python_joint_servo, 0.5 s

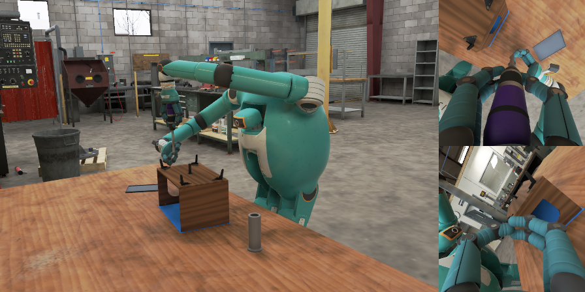R joints 17 62 -28 97 -21 57 -141, 398 -192 942, 17 99 1, 57 -10 -81, 0, tips 0 -4 128, 12 3 130, -12 4 130. L joints 118 0 -71 47 -75 97 8, 401 -198 1080, -5 1 -100, 43 -90 -3, 21, tips 0 19 144, 12 -20 146, -12 -17 146. Torso joints 484. Base. Camera 1099 1338 1319, -51 -84 -20, -85 52 -3
right.servo_j([0.300, 1.086, -0.492, 1.685, -0.369, 0.993, -2.467])
right.gripper.move(0.000)
right.move_thumb(0.000, -0.004, 0.128)
right.move_index(0.012, 0.003, 0.130)
right.move_middle(-0.012, 0.004, 0.130)
left.servo_j([2.058, 0.002, -1.236, 0.828, -1.313, 1.701, 0.148])
left.gripper.move(0.021)
left.move_thumb(0.000, 0.019, 0.144)
left.move_index(0.012, -0.020, 0.146)
left.move_middle(-0.012, -0.017, 0.146)
torso.move(0.484)
base.move(0.000, 0.000, 0.000)

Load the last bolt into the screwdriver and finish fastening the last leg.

right.move_thumb(0.000, -0.002, 0.126)
right.move_index(0.012, 0.001, 0.128)
right.move_middle(-0.012, 0.002, 0.129)
left.servo_j([2.063, 0.006, -1.234, 0.833, -1.313, 1.705, 0.148])
left.gripper.move(0.006)
left.move_thumb(0.000, -0.009, 0.130)
left.move_index(0.012, 0.006, 0.135)
left.move_middle(-0.012, 0.003, 0.137)
